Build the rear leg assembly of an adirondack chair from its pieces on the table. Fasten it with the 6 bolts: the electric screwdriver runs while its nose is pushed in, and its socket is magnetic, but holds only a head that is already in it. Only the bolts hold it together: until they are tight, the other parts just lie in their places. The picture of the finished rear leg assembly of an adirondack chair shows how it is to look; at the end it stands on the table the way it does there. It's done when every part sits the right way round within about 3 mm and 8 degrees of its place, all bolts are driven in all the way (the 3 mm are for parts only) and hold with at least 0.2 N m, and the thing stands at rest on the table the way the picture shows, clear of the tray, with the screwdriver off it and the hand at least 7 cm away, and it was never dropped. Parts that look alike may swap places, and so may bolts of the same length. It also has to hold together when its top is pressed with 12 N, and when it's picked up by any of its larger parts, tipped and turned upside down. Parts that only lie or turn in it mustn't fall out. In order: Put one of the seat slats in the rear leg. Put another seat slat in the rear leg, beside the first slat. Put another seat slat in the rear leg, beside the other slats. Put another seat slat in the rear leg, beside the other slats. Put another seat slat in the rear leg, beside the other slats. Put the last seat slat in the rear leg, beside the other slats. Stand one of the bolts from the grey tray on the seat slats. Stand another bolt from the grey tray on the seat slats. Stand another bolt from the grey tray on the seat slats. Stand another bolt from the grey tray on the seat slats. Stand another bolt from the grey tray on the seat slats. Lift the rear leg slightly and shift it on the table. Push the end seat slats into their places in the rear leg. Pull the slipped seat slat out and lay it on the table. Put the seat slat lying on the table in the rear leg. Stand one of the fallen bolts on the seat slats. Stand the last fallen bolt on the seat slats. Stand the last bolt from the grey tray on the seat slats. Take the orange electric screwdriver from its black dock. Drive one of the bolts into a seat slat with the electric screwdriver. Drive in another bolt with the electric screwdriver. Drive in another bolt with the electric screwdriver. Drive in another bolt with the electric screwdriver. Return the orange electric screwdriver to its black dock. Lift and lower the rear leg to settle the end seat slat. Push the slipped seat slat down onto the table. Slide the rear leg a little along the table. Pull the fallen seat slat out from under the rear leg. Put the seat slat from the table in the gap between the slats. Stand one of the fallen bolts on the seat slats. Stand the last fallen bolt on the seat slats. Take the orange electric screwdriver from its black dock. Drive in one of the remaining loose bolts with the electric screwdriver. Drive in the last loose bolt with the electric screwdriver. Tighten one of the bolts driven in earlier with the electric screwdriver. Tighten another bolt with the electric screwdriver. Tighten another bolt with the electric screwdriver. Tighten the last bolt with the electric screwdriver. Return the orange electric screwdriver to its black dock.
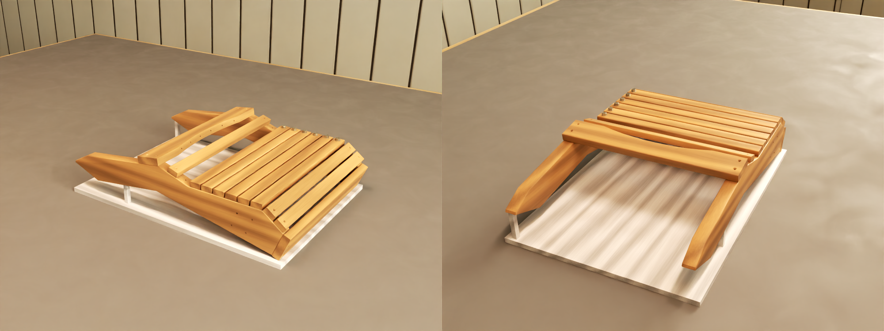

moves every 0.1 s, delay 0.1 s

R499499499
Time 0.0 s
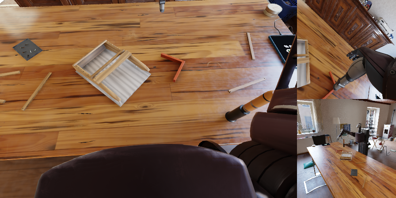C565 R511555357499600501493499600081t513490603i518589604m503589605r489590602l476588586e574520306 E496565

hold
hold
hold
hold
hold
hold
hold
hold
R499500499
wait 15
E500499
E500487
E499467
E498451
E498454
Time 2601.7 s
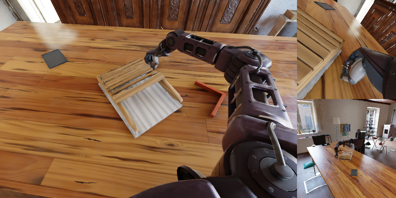C554 R505609381483598487436499577006t514527591i515553592m505536562r491534555l482532550e570561320 E476553

R499502498
R500502498
R500499499
hold
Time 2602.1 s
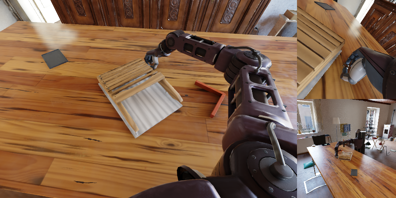C554 R504609381483598487436498577005t514527591i515552591m505536562r491534555l482532550e570561320 E476553

hold
hold
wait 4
R500500499
Ri500499500
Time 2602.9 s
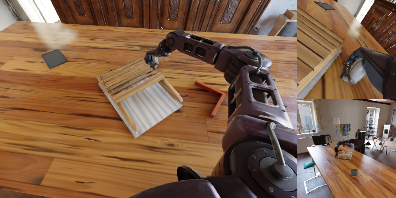C554 R504609381483598487436499577005t514527591i515552592m505536562r491534555l482532550e570561320 E476553

R500501499t501503499i501497499m500500499r500500499l501501499
Rt501505498i501495498m500500497r500500497l501500498
Rl501500498
Rt500504498i500497499m500500497l501500498
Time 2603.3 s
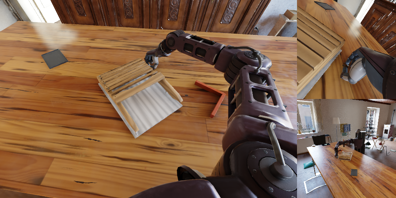C554 R505609381483598487436499577002t515529590i516550590m505536561r491534555l482533549e570561320 E476553

Ri500498500m500500497r500500498l501500498
Rt500501500r500500498l500500498
R499500499t500502500i500498500m500500497r500500498l500500498
Rr500500498l500500498
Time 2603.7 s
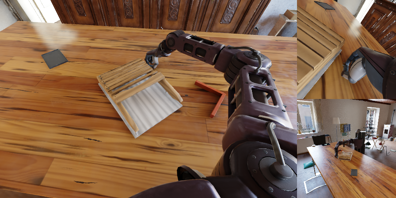C554 R505609381483598487436499577000t515533588i516546590m505536557r492534552l483533547e570561320 E476553

Rt500503500i500498500m500500497r500500498
Rt500502500m500501498r500501498l500501499
R500501499m500501499
Rt500502500i500498500l500501499
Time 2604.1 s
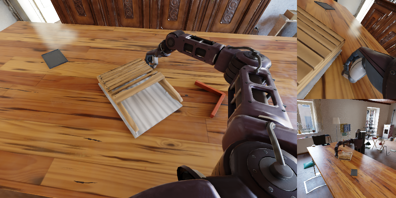C554 R504609381483598487436499577000t515534589i516545590m505537554r492534550l482533545e570561320 E476553

Rm500501499r500501499l500501499
hold
Rt500503499i500498499r500501499l500501499
Rr500501499
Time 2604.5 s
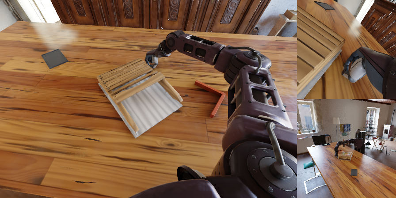C554 R504609381483598487436498577000t515535589i516544590m505538553r492535548l482534544e570561320 E476553

hold
Rt500502500i500498500
R500498499t500501500
R500494498i500499500m500500501
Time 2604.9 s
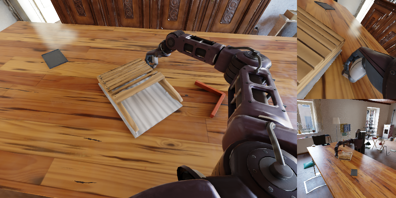C554 R505609381483598487436498577000t515535589i516544590m505538553r492536548l482535543e570561320 E476553

R500494499m500499501r500500501l500500501
R499495499m500499502
R499498499r500499502l500499501
Rt500501500m500500502l501499501
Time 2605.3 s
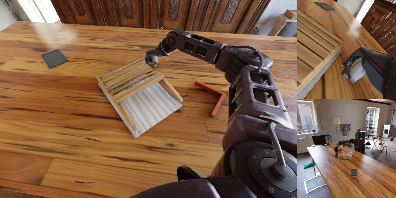C554 R505608381483598487436499577000t515535589i516545591m505537554r492536548l482535544e570561320 E476553

Ri500499500
hold
Rt500499500i500501500m500500502r500500502l500500501
Rt499495501i499505501r500500503l500499503
Rt500492501i499507501m500498504r500499503
Rm500499504r500500502
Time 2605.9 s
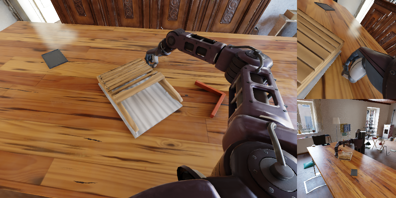C554 R505608381483598487436499577000t515532590i515547591m505537557r492535552l482533547e570561320 E476553

Rt500496500m500499503r500500502l500500501
Rm500500502l500500501
Rm500501502r500500502l500500501
Rr500499502l500500502
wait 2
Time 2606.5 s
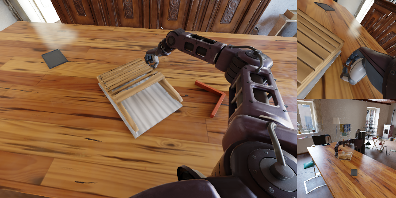C554 R505608381483598487436499577005t515527590i515552592m505536562r492534555l482533550e570561320 E476553

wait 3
R499498499
R499497499
R500495500
R501494500
R504493503
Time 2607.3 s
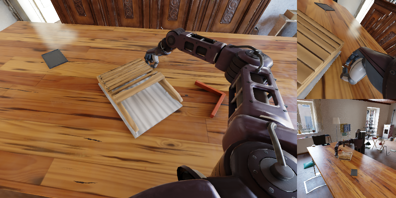C554 R505607381483598487436499577005t515527590i515552592m505537562r492533556l482533550e570560320 E476553

R507494505
R507496505
R505497503
R503498502
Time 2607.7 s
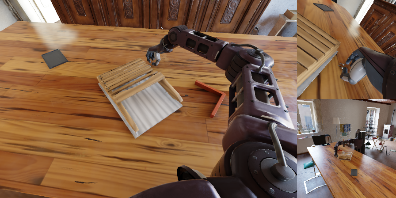C554 R507605383483598487436499577005t515527590i515552592m505537562r492533556l482533550e570560320 E476553

hold
hold
hold
hold
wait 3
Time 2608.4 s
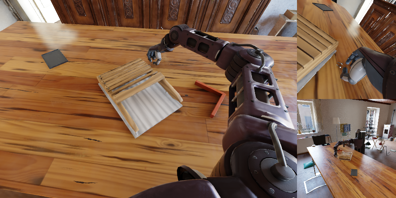C554 R508605383483598487436499577005t515527590i515552592m505537562r492533556l482533550e570560320 E476553

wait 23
R499500498
R497501497500501500500
R494503496
R491506494500502500500
R492508493500502500500
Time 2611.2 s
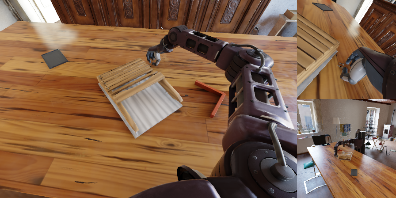C554 R506606383482598487437499577005t515527590i515552592m505537562r492533556l482533550e570560320 E476553

R495508494500502500500
R498506497
R499504499
hold
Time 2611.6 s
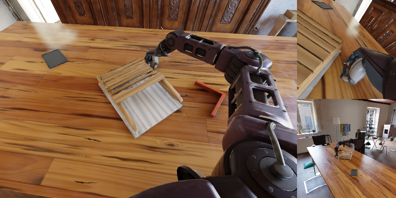C554 R504609381482598488438499579005t515527590i515552592m505537562r492533556l482533550e570561320 E476553

Ri500501500
hold
hold
hold
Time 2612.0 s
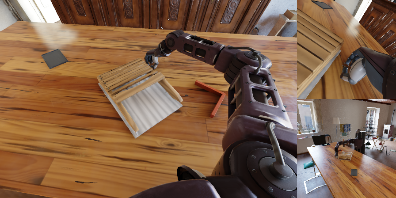C554 R504609381482598488438499579005t515527590i515552591m505537562r492533556l482533550e570561320 E476553

hold
R499501499
R499502499
Ri499502501
R500499499
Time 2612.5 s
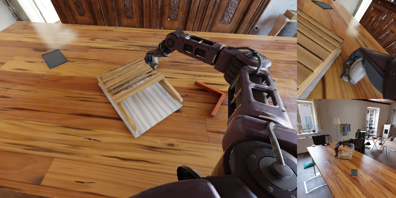C554 R504609381482598488438498579005t515527590i515552591m505537562r492533556l482533550e570562320 E476553

Ri499502502
hold
hold
hold
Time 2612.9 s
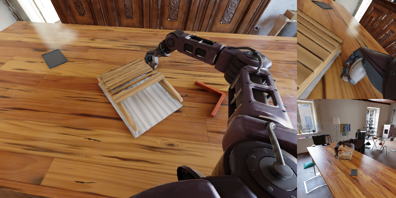C554 R504609381482598488438499579006t515527590i515552592m505537562r492533556l482533550e570561320 E476553

hold
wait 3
Rt500501500i500500501
Ri500498500
Rt501504498i501496498m500500498r500500498l500500498
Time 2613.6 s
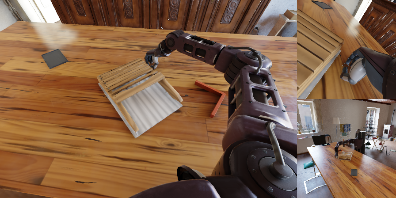C554 R504609381482598488438499579005t515527590i515552592m505537562r492533556l482533550e570561320 E476553

Rt501505498i501495498m500500497r500500497
Rl501500498
R499500499m500500497r500500497l501500498
Rt500502500i500498500m500500497
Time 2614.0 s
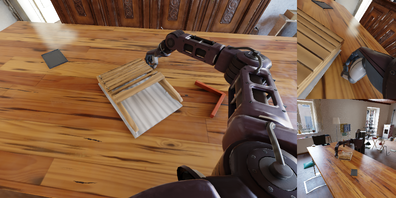C554 R504609381482598488438499579000t516532589i516547590m505537560r492533553l482533548e570561320 E476553

Rt500502500r500500498l500500498
Rt499502500i500498500m500500497r500500498l500500498
R500500499r500500498
Rt500503500i500498500m500500498r500500498l500500498
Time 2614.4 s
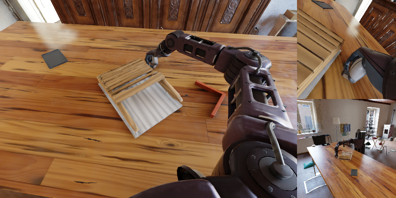C554 R504609381482598488438499579000t515534589i516545590m506537556r492533550l482533546e570562320 E476553

R500501499m500500498r500501498l500501498
Rt500502500m500501498l500501499
Rt500502499i500498500r499501499
Rt500503499r499501499l500501500
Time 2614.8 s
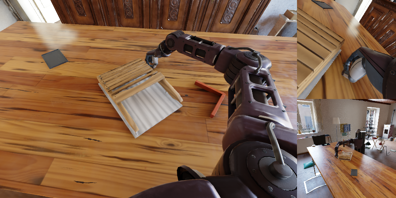C554 R504610381482598488438499579000t515534589i516544590m506537554r492534548l482534544e570562320 E476553

Ri500498500l500501499
Rr500501499
Ri500498499r500501499
hold
R499499499i500498500
R499496499
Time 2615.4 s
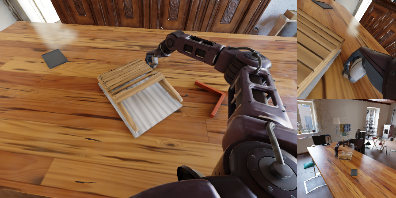C554 R504610381482598488438499579000t515535589i516544590m506538553r492536547l482535543e570562320 E476553

R499493499t500502499i500499500m500500501r500500501l500500501
R500493499
Rm500500502r500500502l500499502
R499499499
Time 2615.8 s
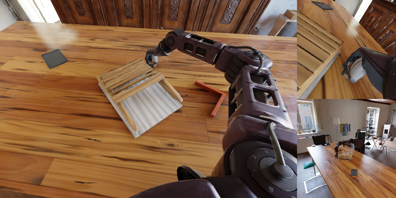C554 R504608381482598488438499579000t515535589i516544591m506538554r492535548l482535544e570561320 E476553

R499500499t500502500m500499502
Rr500500501
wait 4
Ri500498500l501500501
hold
Rr500499501
Rm500500501
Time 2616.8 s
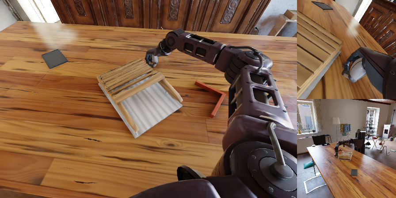C554 R504608381482598488438499579000t514535590i516544592m506536556r492535551l482534546e570561320 E476553

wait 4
Rt500500499i500500499m500500501r500500501l500500501
Rt500495500i499504500m500500504r500500502l500499502
Rt500492500i499507500r500500503l500499503
Ri499507500m500500504
Rl500499502
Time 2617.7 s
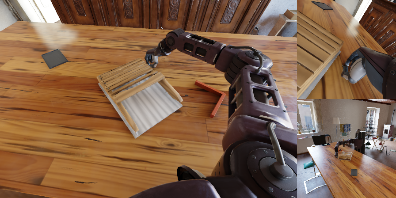C554 R504608381482598488438499579000t514530590i515549591m506536560r492534553l482533548e570561320 E476553

Ri500502500r500500502l500500501
Rl500500501
hold
Rr500499501
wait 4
R499499500
R499498500
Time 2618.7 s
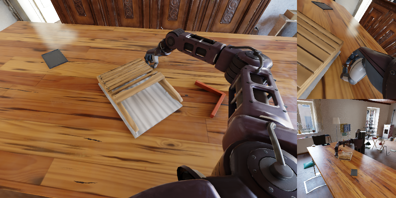C554 R504608381482598488438499579005t514527590i515552591m506536562r492533556l482533550e570561320 E476553

R500496500
R501494500
R503492501
R506493504
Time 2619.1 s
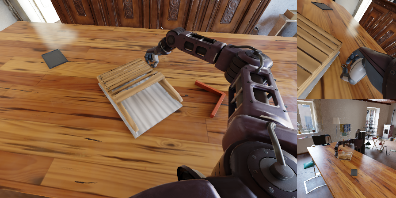C554 R505607381482598488438499579005t514527590i515552591m506536562r492533556l482533550e570561320 E476553

R508494505
R507497504
R504498502
hold
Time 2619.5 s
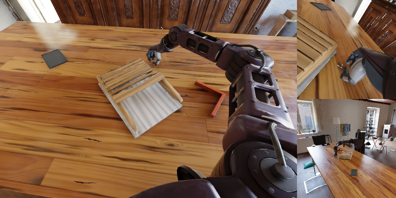C554 R507605383482598488438499579005t514527590i515552591m506536562r492533556l482533550e571560320 E476553

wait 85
Rt500498500i499502500
R499498498t499487501i498513500
R499496498t499481506i498523508
R500494496499500499500t499479511i498527513
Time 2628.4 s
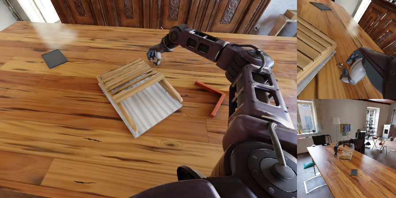C554 R507605383482598488438499579015t514520591i514559592m506536562r492533556l482533550e571560320 E476553

R502492493497500497500t499479512i499520512
R503493490495499496500t501485508
R503494487494499495500t500492503
R503495486493499494500t499497501
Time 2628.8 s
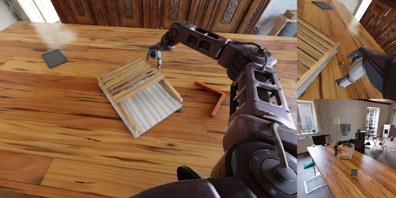C554 R509602381486598483438504578052t514496604i512584605m506536562r492533556l482533550e571559320 E476553

R503495485492499494500
R502497486493499495500
R501498489495499496500
R501501493497500497500
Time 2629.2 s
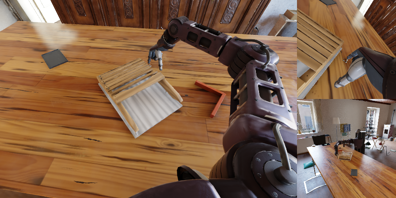C554 R510601375493596474438516577053t512495605i512583606m506536562r492533556l482533550e571557320 E476553

R500504496
R499505498
R499504499
hold
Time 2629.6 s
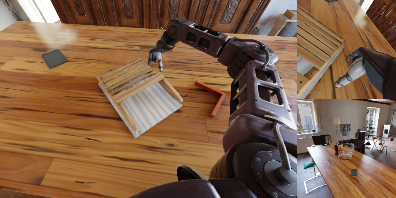C554 R510602374495596472438519576053t512495605i512583606m506536562r492533556l482533550e571557320 E476553

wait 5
R500500499
R499501499
R499502500
R499502500
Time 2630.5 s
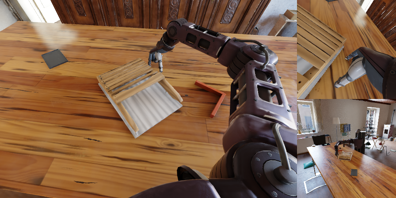C554 R510603374495596472438519576053t512495605i512583606m506536562r492533556l482533550e571557320 E476553

R499499499
hold
R500499499
hold
